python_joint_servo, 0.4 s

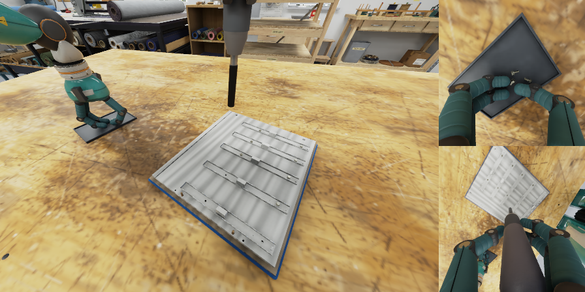R joints 114 28 -81 85 -69 87 59, 406 62 289, -6 -1 -100, -93 -37 6, 21, tips 0 -18 143, 12 21 146, -12 18 146. L joints 46 70 -52 82 -102 72 -44, 452 441 2, 0 0 -100, 42 -91 0, 6, tips 0 12 129, 12 -11 130, -12 -11 130. Torso joints 480. Base. Head 15 45. Camera 187 21 277, 68 18 -71, 26 -97 0
right.servo_j([1.995, 0.486, -1.416, 1.485, -1.206, 1.521, 1.022])
right.gripper.move(0.021)
right.move_thumb(0.000, -0.018, 0.143)
right.move_index(0.012, 0.021, 0.146)
right.move_middle(-0.012, 0.018, 0.146)
left.servo_j([0.795, 1.215, -0.916, 1.433, -1.783, 1.254, -0.776])
left.gripper.move(0.006)
left.move_thumb(0.000, 0.012, 0.129)
left.move_index(0.012, -0.011, 0.130)
left.move_middle(-0.012, -0.011, 0.130)
torso.move(0.480)
base.move(0.000, 0.000, 0.000)
head.move(0.263, 0.786)

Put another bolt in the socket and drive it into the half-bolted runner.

right.servo_j([1.997, 0.488, -1.415, 1.486, -1.206, 1.522, 1.022])
right.gripper.move(0.006)
right.move_thumb(0.000, 0.004, 0.132)
right.move_index(0.012, -0.002, 0.136)
right.move_middle(-0.012, 0.004, 0.141)
left.servo_j([0.793, 1.220, -0.915, 1.440, -1.781, 1.255, -0.774])
left.gripper.move(0.000)
left.move_thumb(0.000, 0.007, 0.129)
left.move_index(0.012, -0.006, 0.131)
left.move_middle(-0.012, -0.006, 0.131)
head.move(0.261, 0.785)
